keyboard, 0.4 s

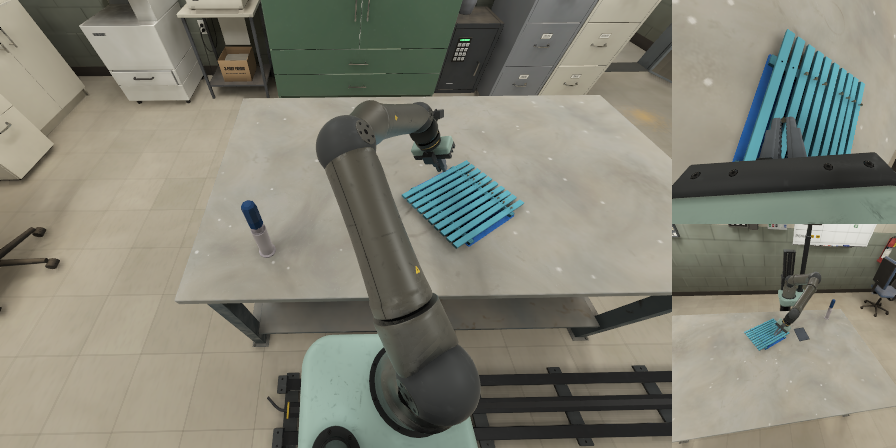R 343 590 639, 57 82 4, 73 -48 -49, 6. Base. Camera 675, 0 82 57, 100 0 0

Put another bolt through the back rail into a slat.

> d58 f10 w26 i19 e19 j5 x6
